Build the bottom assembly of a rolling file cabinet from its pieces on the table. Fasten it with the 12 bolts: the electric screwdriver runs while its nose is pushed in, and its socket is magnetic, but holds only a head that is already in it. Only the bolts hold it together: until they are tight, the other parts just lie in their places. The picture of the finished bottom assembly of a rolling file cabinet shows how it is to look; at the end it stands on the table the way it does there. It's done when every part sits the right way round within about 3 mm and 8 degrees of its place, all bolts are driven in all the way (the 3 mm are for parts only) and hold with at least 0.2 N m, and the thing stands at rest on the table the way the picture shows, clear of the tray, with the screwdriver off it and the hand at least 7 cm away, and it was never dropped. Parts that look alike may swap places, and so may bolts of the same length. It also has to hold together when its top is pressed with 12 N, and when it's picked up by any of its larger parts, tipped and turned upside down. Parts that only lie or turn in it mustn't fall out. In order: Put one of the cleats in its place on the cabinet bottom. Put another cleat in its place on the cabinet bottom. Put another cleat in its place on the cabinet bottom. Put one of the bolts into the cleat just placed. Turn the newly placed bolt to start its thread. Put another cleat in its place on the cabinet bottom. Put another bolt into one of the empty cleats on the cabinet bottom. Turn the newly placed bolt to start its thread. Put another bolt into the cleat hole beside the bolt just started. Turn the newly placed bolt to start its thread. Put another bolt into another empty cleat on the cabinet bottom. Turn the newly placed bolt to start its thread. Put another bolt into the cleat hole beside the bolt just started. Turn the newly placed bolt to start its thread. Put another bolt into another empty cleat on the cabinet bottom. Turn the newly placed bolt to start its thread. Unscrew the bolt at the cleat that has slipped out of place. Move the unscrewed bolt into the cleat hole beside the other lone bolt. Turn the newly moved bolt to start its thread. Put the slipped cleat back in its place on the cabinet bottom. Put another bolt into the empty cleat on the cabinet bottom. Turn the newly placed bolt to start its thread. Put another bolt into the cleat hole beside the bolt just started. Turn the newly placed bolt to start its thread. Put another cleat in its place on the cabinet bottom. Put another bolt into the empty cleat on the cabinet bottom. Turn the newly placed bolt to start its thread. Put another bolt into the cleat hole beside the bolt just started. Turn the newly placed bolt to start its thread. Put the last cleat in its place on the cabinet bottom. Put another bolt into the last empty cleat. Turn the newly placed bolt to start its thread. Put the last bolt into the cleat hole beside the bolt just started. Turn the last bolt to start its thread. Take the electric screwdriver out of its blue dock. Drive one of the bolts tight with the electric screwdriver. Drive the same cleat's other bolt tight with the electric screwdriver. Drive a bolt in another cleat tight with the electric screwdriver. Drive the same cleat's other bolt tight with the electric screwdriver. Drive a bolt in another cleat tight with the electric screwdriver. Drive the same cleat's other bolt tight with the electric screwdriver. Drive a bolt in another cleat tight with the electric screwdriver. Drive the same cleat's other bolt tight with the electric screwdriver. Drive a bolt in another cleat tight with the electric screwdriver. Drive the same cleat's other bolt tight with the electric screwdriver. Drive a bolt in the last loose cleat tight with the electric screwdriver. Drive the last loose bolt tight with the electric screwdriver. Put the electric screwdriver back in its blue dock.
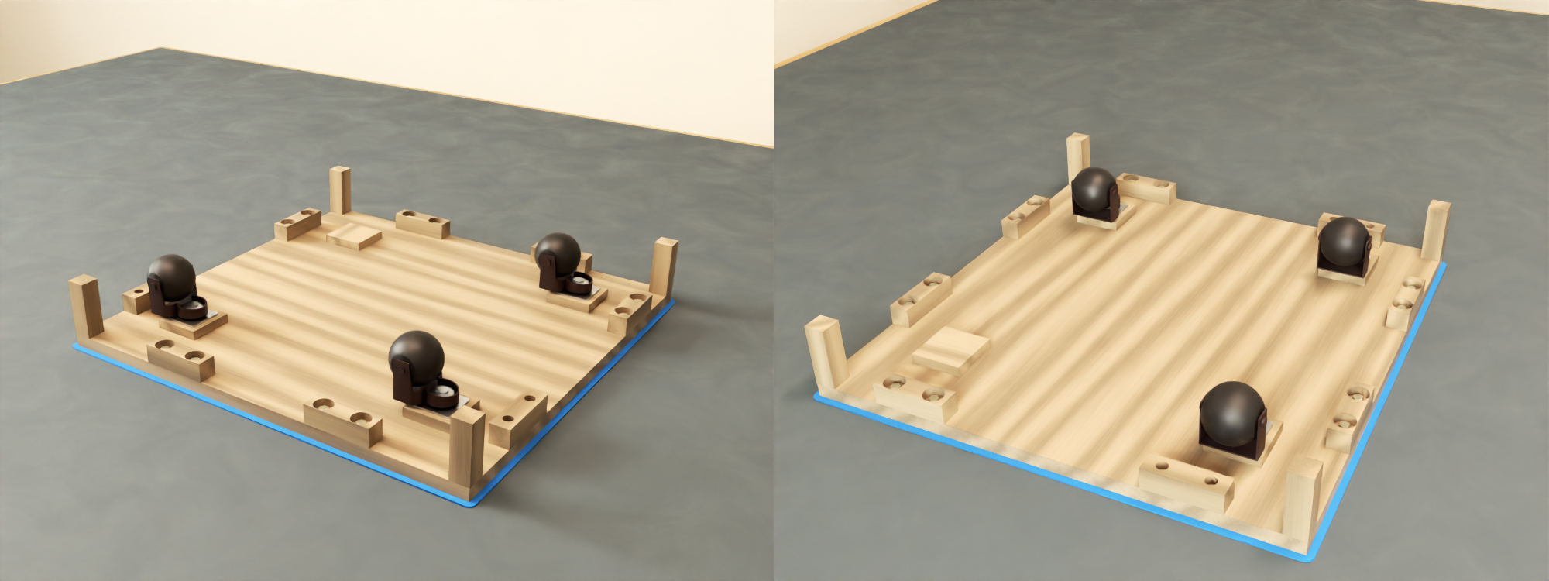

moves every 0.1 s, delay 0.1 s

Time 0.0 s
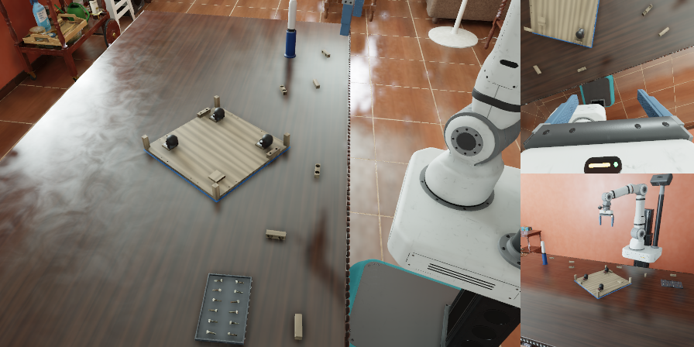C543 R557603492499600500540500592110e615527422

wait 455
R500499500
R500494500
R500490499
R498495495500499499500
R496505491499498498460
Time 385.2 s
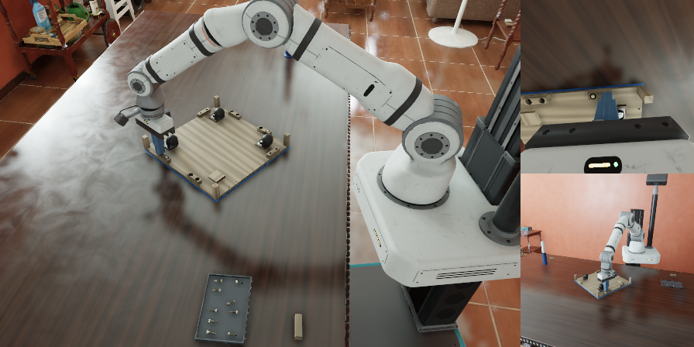C543 R431687472500600499425500567000e507579448

R500500500
hold
hold
hold
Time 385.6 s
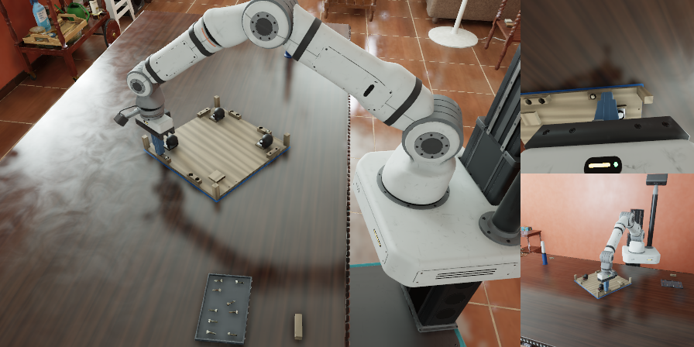C543 R431687472500600499425500567000e507579448

hold
hold
hold
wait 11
R501500500
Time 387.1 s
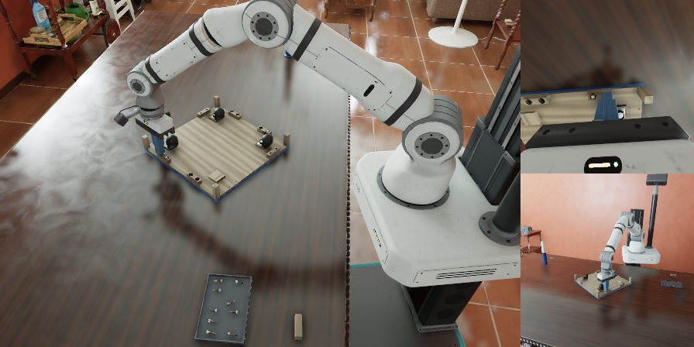C543 R431687472500600499425500567000e507580448

R501501500
R500502500
R498503499
hold
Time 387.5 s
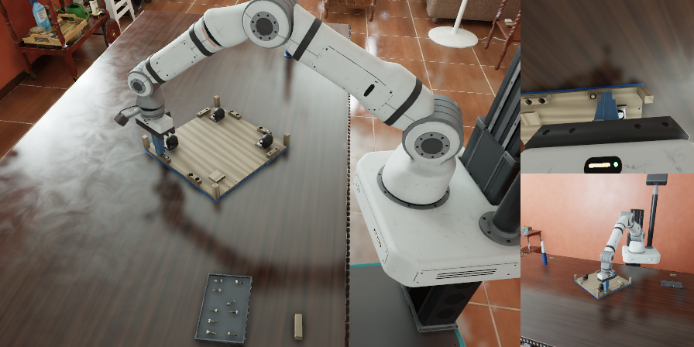C543 R431687472500600499425500567000e507579448

hold
R500503500500485500500
R500503500500464500500
R500503500500451500500
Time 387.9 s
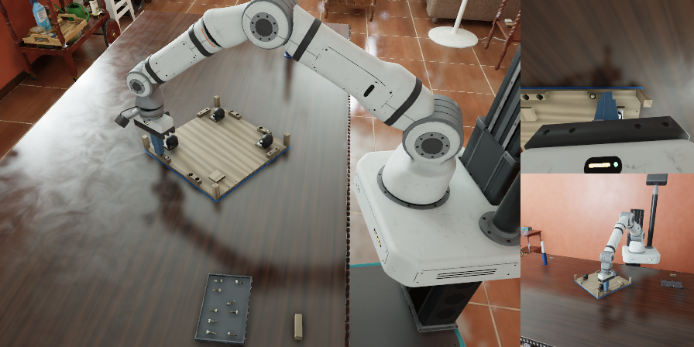C543 R431687472500600500412500547000e507580448

R500503500500448500500
R500503500500448500500
R500503500500448500500
R500503500500447500500
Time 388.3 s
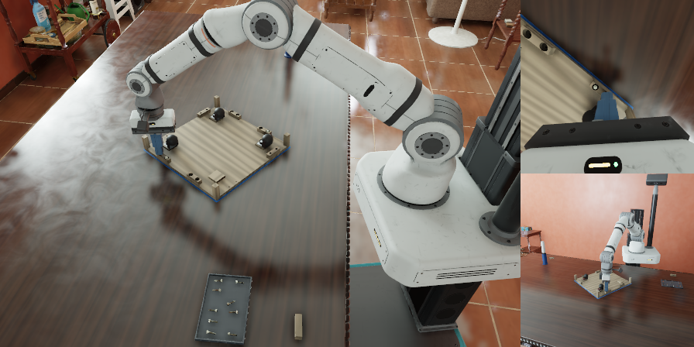C543 R430687472500600500404500473000e507580448

R500503500500448500500
R501503500500463500500
R502503500500483500500
R502503500500487500500
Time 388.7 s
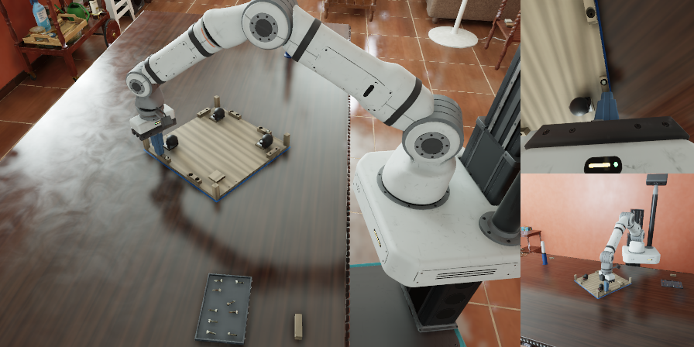C543 R430687472500600500430500429000e507580448

R501502501500479500500
R501502501500481499500
R501502500500491499500
hold
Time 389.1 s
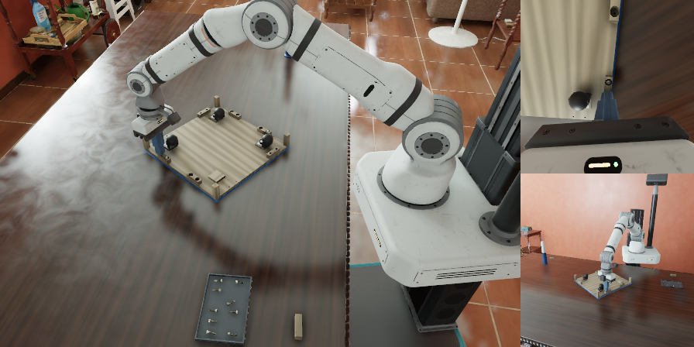C543 R431687472500600500448500414000e507580448

hold
R500503500500500500500
hold
hold
